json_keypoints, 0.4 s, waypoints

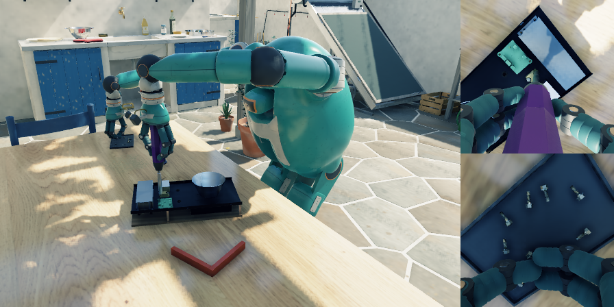R 529 -500 14, 0 0 -100, 81 58 0, 0, tips 0 -5 129, 12 5 130, -12 4 130. L 570 110 180, -1 1 -100, 43 -91 -1, 22, tips 0 19 145, 12 -20 146, -12 -20 146. Base. Camera 892 1031 590, -48 -78 -39, -86 52 1
{"right": {"points": [529.4, -500.7, 133.7, 521.2, -506.1, 13.7, 537.4, -494.4, 13.7], "thumb": [0.0, -5.1, 128.6], "index": [11.5, 4.5, 129.7], "middle": [-11.5, 4.4, 130.0]}, "left": {"points": [570.6, 108.7, 300.1, 579.0, 90.5, 179.9, 561.0, 128.7, 180.3], "thumb": [0.0, 19.4, 144.7], "index": [11.5, -20.1, 145.7], "middle": [-11.5, -19.6, 145.7]}, "base": [0.0, 0.0, 0.000]}

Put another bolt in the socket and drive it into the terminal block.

{"right": {"points": [529.8, -500.6, 133.9, 521.6, -506.0, 13.9, 537.9, -494.3, 13.9], "thumb": [0.0, -3.3, 127.5], "index": [11.5, 2.6, 128.7], "middle": [-11.5, 2.7, 128.7]}, "left": {"points": [570.9, 108.5, 295.1, 575.8, 97.4, 174.9, 564.2, 121.9, 175.2], "thumb": [0.0, 3.5, 138.7], "index": [11.5, -7.3, 141.1], "middle": [-11.5, -7.6, 141.7]}}
